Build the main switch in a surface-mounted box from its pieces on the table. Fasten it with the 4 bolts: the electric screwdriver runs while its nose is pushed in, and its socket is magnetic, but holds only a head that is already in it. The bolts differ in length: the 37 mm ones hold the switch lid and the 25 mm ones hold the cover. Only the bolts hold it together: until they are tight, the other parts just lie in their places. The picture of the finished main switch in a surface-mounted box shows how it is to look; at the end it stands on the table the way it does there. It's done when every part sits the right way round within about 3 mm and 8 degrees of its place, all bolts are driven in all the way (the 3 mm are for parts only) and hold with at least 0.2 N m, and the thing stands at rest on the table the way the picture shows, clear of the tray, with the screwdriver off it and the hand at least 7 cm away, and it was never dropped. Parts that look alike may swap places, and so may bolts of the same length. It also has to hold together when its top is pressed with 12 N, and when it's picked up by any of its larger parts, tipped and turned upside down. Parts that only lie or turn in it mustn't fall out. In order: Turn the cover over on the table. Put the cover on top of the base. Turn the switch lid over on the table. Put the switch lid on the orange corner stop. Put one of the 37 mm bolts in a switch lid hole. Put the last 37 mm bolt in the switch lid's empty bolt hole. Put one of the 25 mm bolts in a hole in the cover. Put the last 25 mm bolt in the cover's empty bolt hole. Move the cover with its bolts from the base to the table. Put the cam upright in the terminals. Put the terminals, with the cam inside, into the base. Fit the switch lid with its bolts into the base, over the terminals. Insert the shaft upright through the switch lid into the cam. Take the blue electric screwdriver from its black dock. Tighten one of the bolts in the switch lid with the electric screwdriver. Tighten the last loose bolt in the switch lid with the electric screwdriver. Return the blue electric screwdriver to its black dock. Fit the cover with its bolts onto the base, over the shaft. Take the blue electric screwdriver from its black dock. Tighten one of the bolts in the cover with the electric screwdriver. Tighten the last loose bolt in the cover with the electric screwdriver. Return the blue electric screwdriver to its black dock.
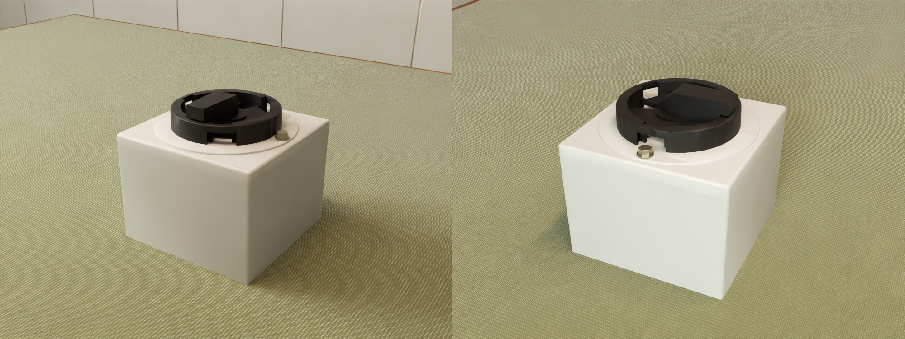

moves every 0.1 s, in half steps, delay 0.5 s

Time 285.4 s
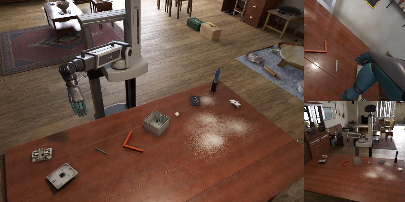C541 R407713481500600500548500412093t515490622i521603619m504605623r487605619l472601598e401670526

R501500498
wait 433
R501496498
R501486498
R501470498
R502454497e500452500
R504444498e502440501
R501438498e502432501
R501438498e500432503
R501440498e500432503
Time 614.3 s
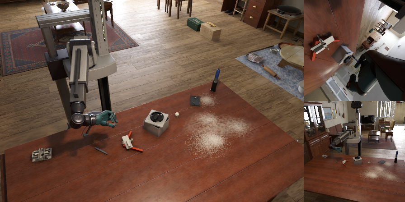C541 R459731469597516483511532594007t518529603i518566605m506536587r491532578l481532570e404705476

B498525500
B498532500
B497540500
B496547500
B495552500
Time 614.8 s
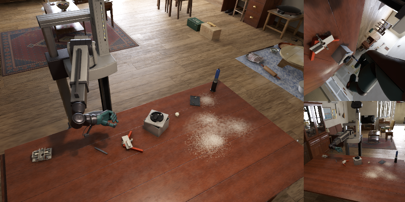C541 R463731472597515483511532594007t518529603i518566605m506536587r491532578l481532570e407705479

B495556500
R501500498 B495560499
B495563499
B495566500
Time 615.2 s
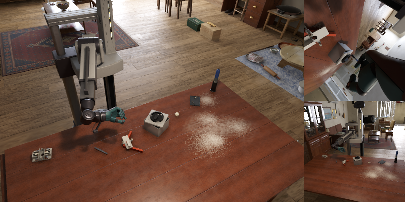C541 R475731480597515483511531594007t518529603i518566605m506536587r491532578l481532570e421705487

B495568500
B494567500
B494566500
B495566500
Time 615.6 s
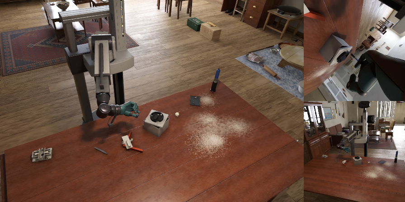C541 R499731496597515483511532594007t518529603i518566605m506536587r491532578l481532570e441705501

B495562499
B495559499
B495554500
B496550500
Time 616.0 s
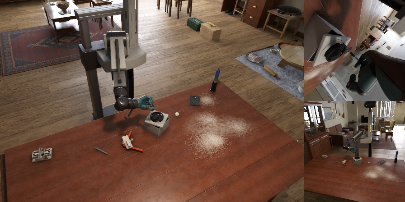C541 R519731510597516483511532594007t518529603i518566605m506536587r491532578l481532570e465705517

B497543500
B497537500
B497530500
B498522500
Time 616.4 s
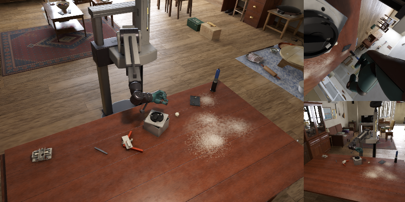C541 R542731525597516483511532594007t518529603i518566605m506536587r491532578l481532570e485705531

B499514500
hold
hold
hold
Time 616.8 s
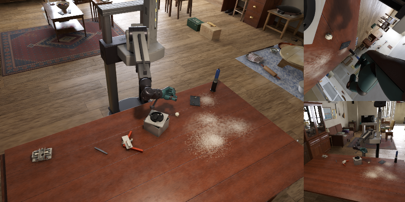C541 R554731533597516483511532594007t518529603i518566605m506536587r491532578l481532570e499705540

hold
hold
hold
hold
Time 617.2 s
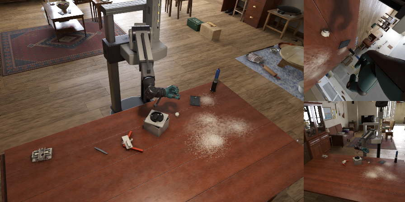C541 R556731535597516483511532594007t518529603i518566605m506536587r491532578l481532570e501705542

hold
hold
hold
hold
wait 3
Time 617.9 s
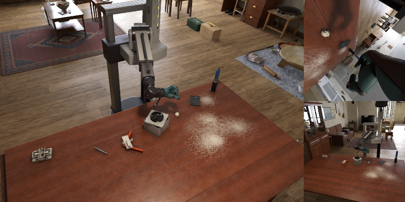C541 R556731534597516483511532594007t518529603i518566605m506536587r491532578l481532570e502705542

hold
R503502502498498503500
R507508507494494508500
R513514517490490517500
R518518523485486524500
R521520525483482527500
R523522526482482529500
R523522526480480528500
R523522526481480526500
